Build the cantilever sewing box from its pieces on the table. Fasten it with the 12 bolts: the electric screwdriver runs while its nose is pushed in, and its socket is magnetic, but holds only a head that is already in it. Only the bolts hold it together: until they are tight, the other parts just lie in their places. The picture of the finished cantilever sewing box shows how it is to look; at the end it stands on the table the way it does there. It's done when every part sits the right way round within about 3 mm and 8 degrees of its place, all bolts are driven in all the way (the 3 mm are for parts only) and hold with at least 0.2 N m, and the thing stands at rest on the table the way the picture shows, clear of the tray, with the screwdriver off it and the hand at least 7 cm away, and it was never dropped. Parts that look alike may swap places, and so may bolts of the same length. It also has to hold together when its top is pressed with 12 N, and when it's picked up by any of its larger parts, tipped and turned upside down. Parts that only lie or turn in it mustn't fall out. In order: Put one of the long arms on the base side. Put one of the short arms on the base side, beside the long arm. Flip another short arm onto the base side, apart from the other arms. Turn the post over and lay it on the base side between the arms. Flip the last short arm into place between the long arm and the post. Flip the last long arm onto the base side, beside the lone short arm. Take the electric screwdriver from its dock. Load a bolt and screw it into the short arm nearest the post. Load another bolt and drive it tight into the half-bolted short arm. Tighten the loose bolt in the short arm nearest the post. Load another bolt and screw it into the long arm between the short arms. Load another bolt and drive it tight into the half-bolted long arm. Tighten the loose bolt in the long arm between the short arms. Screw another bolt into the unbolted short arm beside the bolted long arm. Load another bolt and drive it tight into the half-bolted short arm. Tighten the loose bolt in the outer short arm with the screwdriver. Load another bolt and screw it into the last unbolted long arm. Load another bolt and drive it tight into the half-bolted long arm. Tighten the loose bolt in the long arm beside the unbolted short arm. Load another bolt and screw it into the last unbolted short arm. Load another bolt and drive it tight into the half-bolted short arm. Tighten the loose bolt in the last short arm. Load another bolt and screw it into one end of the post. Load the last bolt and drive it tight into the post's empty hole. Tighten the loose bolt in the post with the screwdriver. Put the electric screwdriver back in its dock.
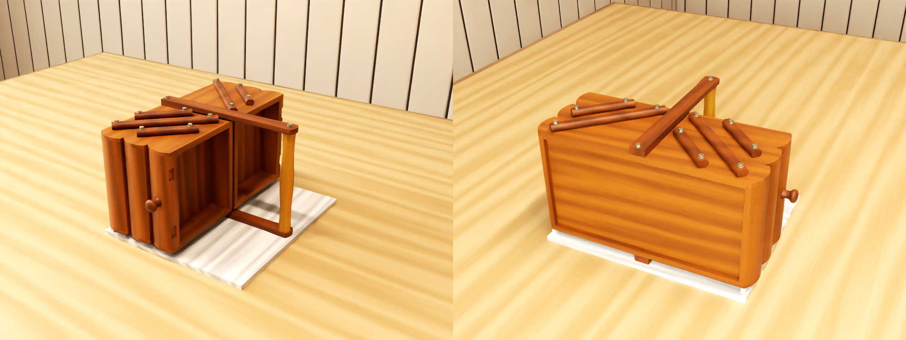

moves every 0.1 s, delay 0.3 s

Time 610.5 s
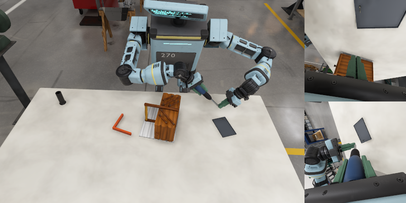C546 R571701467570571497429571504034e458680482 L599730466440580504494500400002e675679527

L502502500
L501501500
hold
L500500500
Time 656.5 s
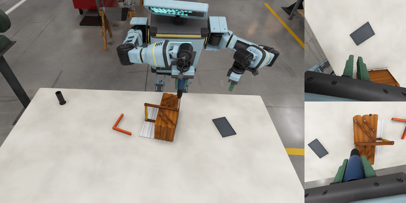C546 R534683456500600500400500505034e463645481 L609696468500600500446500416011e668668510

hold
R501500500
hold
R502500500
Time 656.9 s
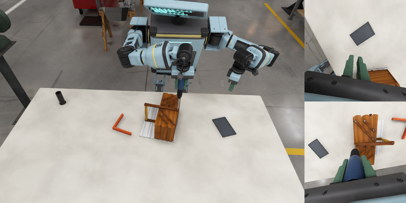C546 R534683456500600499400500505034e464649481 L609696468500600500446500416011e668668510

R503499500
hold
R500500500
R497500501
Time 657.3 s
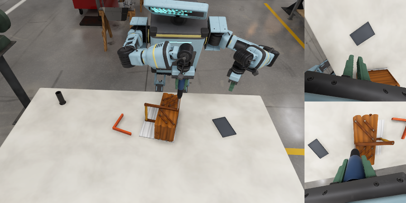C546 R534683456500600500400500505034e464648481 L609696468500600500446500416011e668668510

R497500501
R497500501
R500500500
R501500498
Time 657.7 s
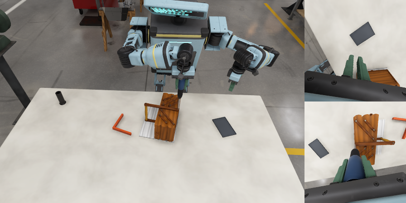C546 R534683456500600500400500505034e464649481 L609696468500600500446500416011e668668510

R502499497
R502499498
R501499501
R499500502
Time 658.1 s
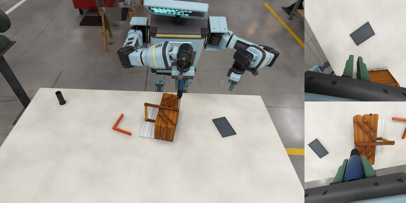C546 R534683456500600500400500505034e464649481 L609696468500600500446500416011e668668510

hold
hold
hold
hold
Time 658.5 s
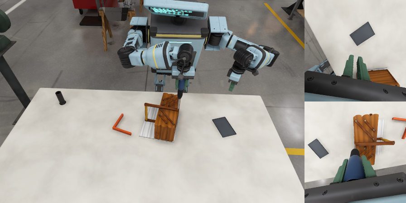C546 R534683456500600500400500505034e464649481 L609696468500600500446500416011e668668510

Re509527497
hold
hold
hold
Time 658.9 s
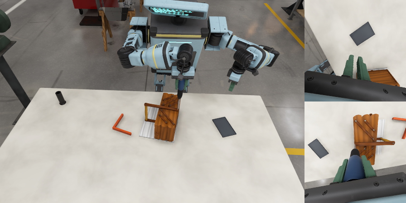C546 R534683456500600499400500505034e464649481 L609696468500600500446500416011e668668510

hold
hold
hold
hold
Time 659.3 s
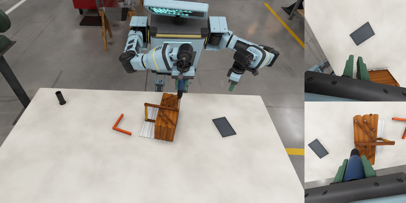C546 R534683456500600500400500505034e466656480 L609696468500600500446500416011e668668510

R501500500
hold
R500500501
R500500501
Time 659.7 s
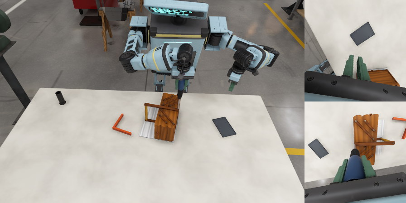C546 R534683456500600500400500505034e466656480 L609696467500600500446500416011e668668510

R500501500
hold
R500500500
R500500501
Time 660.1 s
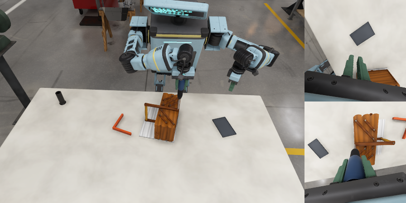C546 R534684456500600500400500505034e466656480 L609696467500600500446500416011e668668510

hold
R500500500
R500500500
R500501501
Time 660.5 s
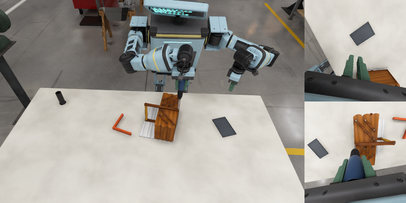C546 R534684456500600500400500505034e466657480 L609696467500600500446500416011e668668510

R500500502
R500500502
R500500501
R500500499
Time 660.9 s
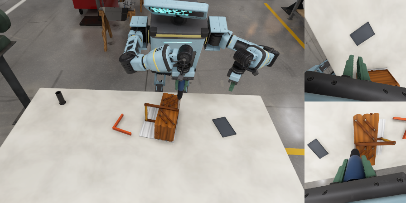C546 R534685456500600500400500505034e466657480 L609696467500600500446500416011e668668510

R500501498
R499500497
hold
R500500500
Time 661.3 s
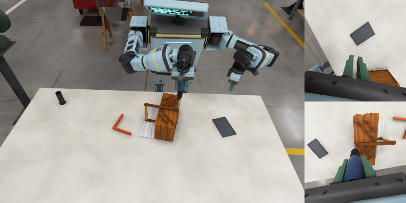C546 R534685456500600500400500505034e466657480 L609696468500600500446500416011e668668510

R501500501
R502500502
hold
R500500500
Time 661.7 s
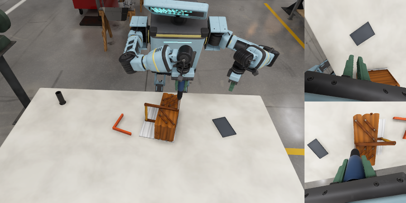C546 R534685456500600500400500505034e466657480 L609696468500600500446500416011e668668510

hold
hold
hold
hold
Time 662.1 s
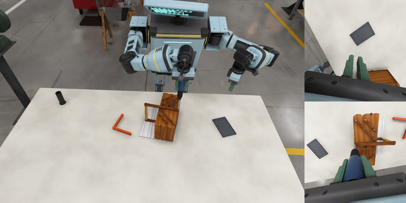C546 R534685456500600500400500505034e466657480 L609696468500600500446500416011e668668510

hold
Re507520499
hold
hold
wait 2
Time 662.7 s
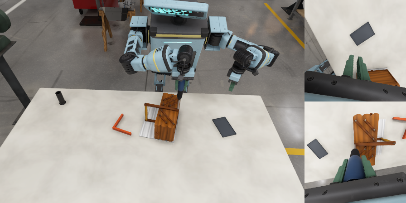C546 R534685456500600500400500505033e467660480 L609696468500600500446500416011e668668509

hold
hold
hold
R500501500e497498500
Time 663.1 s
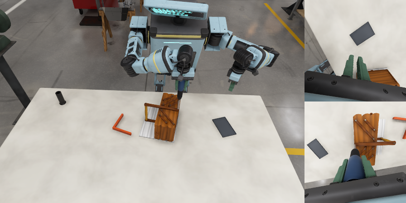C546 R534685456500600500400500505034e468662479 L609696468500600500446500416011e668668509

R500502500e495495501
R500503500
R500504500e495495501
hold
Re495494500
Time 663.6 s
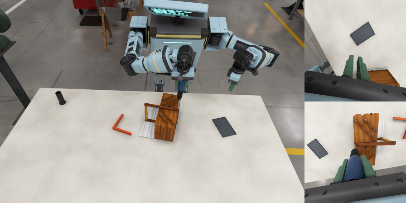C546 R534685456500600500400500505034e467661480 L609695468500600500446500416011e668668509

Re495493500
hold
R500503500e496494501
hold
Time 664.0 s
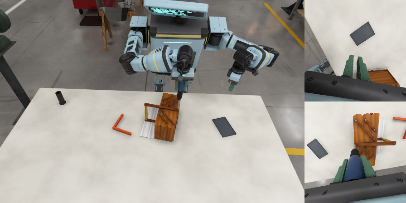C546 R534686456500600500400500505034e466658480 L609696468500600500446500416011e668668509

Re496493501
hold
Re497493501
Re496492501
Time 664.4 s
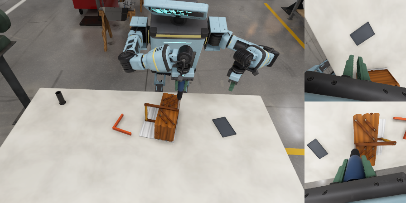C546 R534686456500600499400500505034e465655480 L609696468500600500446500416011e668668509

hold
Re497495501
R500503500e497492502
hold
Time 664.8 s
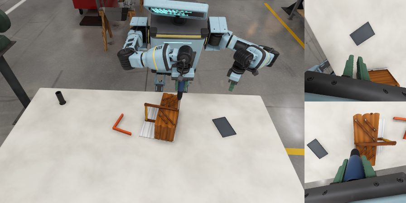C546 R534686456500600500400500505034e464651480 L609696468500600500446500416011e668668509

Re498494501
hold
hold
hold
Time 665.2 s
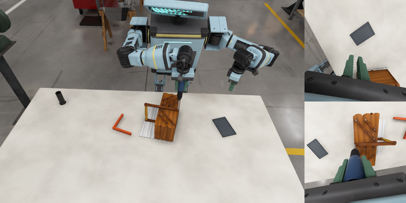C546 R534686456500600499400500505034e463649481 L609696468500600500446500416011e668668510

hold
hold
hold
hold
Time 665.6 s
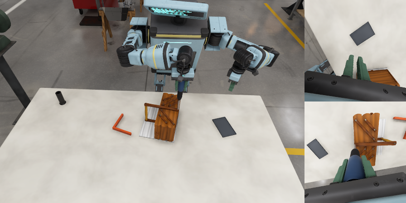C546 R534686456500600500400500505034e463647481 L609696468500600500446500416011e668668509

hold
R500503500
R500504500e498499500
hold
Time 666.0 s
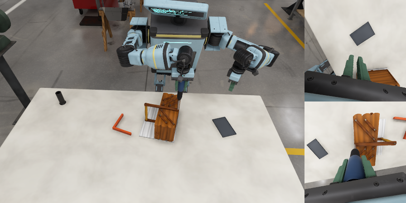C546 R534686456500600500400500505034e463647481 L609696468500600500446500416011e668668509

hold
R500503500
hold
hold
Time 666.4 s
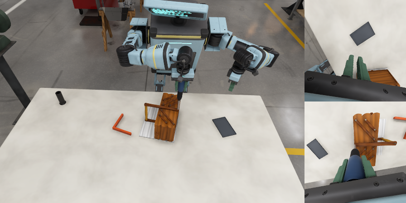C546 R534686456500600499400500505034e462647481 L609696468500600500446500416011e668669509

hold
hold
hold
R500504500
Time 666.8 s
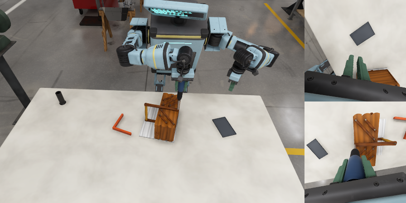C546 R534687456500600499400500505034e462647481 L609696468500600500446500416011e668669509

hold
hold
hold
hold
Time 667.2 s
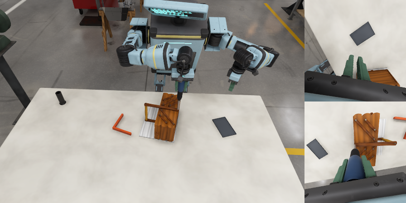C546 R534687456500600499400500505034e462647481 L609696468500600500446500416011e668669509

hold
hold
hold
R500504499
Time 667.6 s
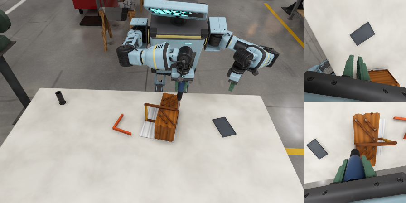C546 R534687456500600499400500505034e462647481 L609696468500600500446500416011e668669509

hold
hold
hold
hold
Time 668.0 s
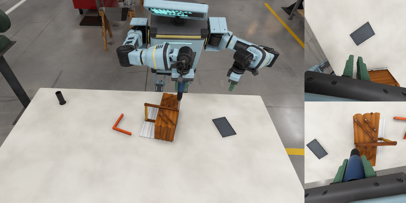C546 R534687456500600500400500505034e462647481 L609696468500600500446500416011e668669509

hold
R500504500
hold
hold
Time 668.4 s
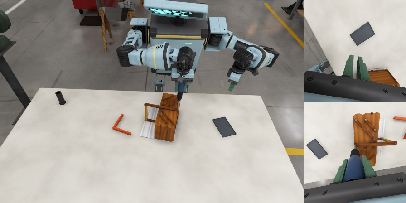C546 R534687456500600500400500505034e463647481 L609696468500600500446500416011e668669509

hold
hold
R500504500
hold
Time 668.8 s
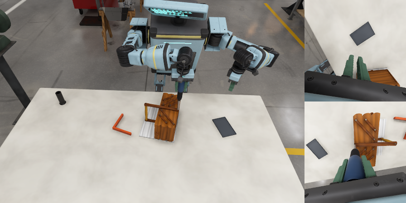C546 R534687456500600500400500505034e462647481 L609696468500600500446500416011e668669509

hold
hold
hold
hold
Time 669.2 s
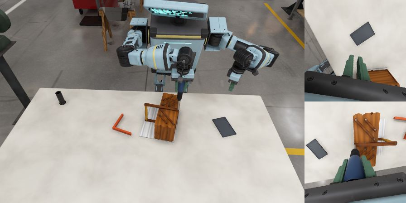C546 R534687456500600500400500505034e462647481 L609696468500600500446500416011e668669509

hold
hold
hold
hold
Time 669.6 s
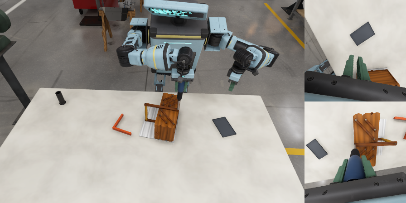C546 R534687456500600500400500505034e462647481 L609696468500600500446500416011e668669509

hold
hold
R500503500
R500501500
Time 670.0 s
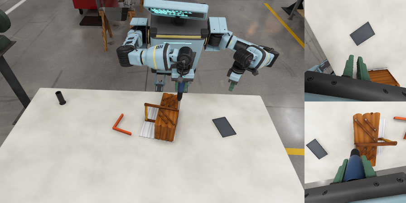C546 R534687456500600500400500505034e462647481 L609696468500600500446500416011e668669509

R500497500
R500493500
R499489501
R494484502e494486504
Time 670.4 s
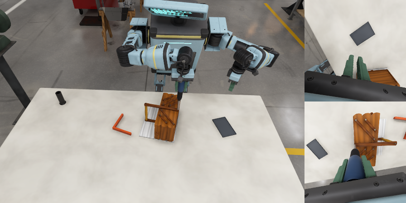C546 R534687456500600500400500505034e462647481 L609696468500600500446500416011e668669509

R486486503e486481506
R475489505
R465493508
R457492509e459498512
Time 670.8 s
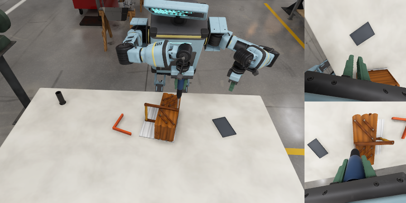C546 R532682457500600500400500505034e462644481 L609695467500600500446500416011e668669509

R453496510
R452497511
R453499510e459503519
R458499509e463493522
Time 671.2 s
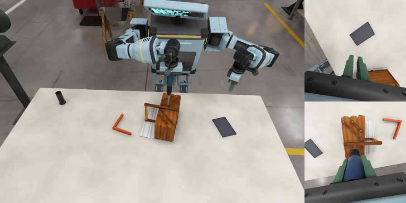C546 R516679460500600499400500505034e448641485 L609695467500600500446500416011e668668509

R464500509
R471502508e475499517
R476501505
R481505504
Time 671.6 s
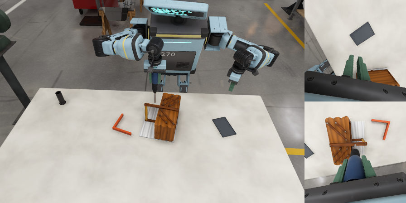C546 R497679464500600500400500505034e430641494 L609696467500600500446500416011e668668510

R485505503
R491508502
R495508502
R498505501
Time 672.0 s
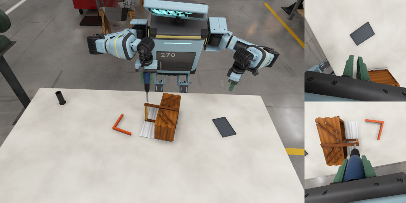C546 R487681467500600500400500505034e421642500 L609696468500600500446500416011e668669509

hold
hold
hold
hold
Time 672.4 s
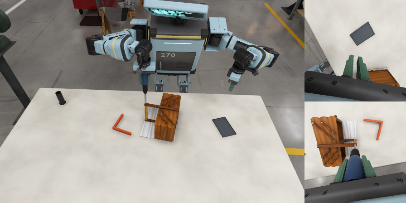C546 R485684467500600500400500505034e418644502 L609696467500600500446500416011e668669509

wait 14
R500500501
R501501501
R501501501
R500501500
R500502500
R500502500
R500501500
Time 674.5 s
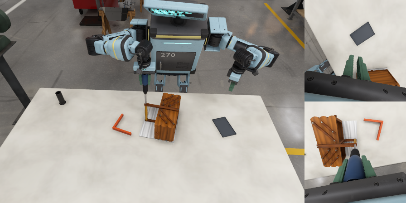C546 R486684468500600500400500505034e418644502 L609696468500600500446500416011e668669509

R500501500
R500502500
R500499500
hold
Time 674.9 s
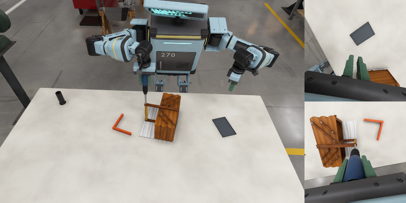C546 R486685468500600500400500505034e418645502 L609696468500600500446500416011e668669509

hold
hold
hold
hold
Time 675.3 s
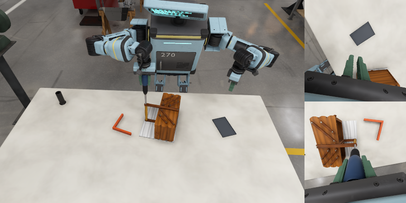C546 R486685468500600500400500505034e418645502 L609696467500600500446500416011e668669509

hold
hold
hold
R500500501
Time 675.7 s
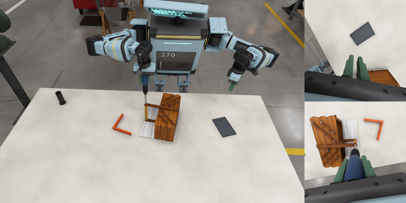C546 R486685468500600500400500505034e418645502 L609696468500600500446500416011e668669509

R500502501
R500503500
R500505500
hold
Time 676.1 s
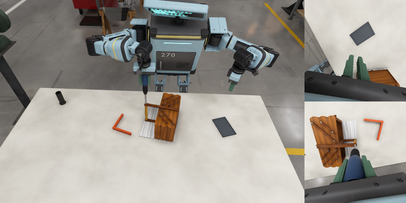C546 R486685468500600500400500505034e418645502 L609696467500600500446500416011e668669509

hold
hold
R500503499
hold
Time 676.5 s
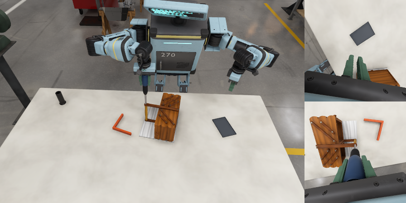C546 R486686468500600500400500505034e418645502 L609696468500600500446500416011e668669509

hold
hold
R500502500
hold
